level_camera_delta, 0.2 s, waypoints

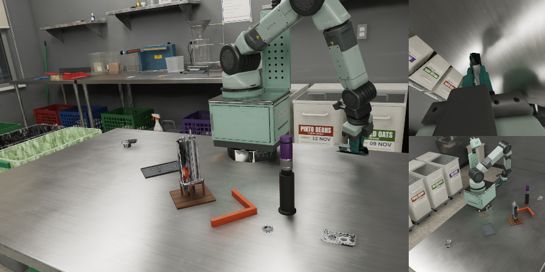R 490 417 1084, 18 90 40, -80 37 -47, 15. Camera 480, -3 29 96, 100 9 0

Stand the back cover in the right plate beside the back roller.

R503477495476500488494
